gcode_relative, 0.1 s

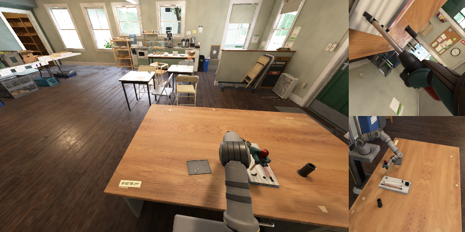R 396 -250 189, -95 -31 -9, 31 -95 -7, 0, tips 30 55 85, 16 30 60, 5 29 59. Base. Camera 27 170 733, 80 11 -59, 13 -99 0

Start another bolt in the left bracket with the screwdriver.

G91 G1 X0.6 Y-0.3 Z-4.0 A0.2 B0.0 C0.4 S0.0
